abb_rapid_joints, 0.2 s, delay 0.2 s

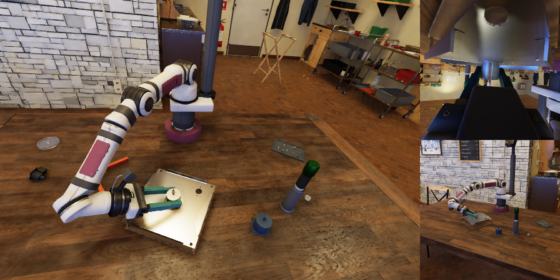R joints 29 82 42 -13 140 -17, 413 -58 833, -28 87 -42, -95 -31 0, 40. Camera 755 -66 1329, -75 20 -62, 17 98 11
MoveAbsJ [29.0,81.8,41.7,-13.4,140.4,-17.2], vmax, fine, tool0;
g_MoveTo 40.2;

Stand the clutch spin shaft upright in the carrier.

MoveAbsJ [29.0,81.4,42.4,-12.7,139.1,-17.0], vmax, fine, tool0;
g_MoveTo 55.2;
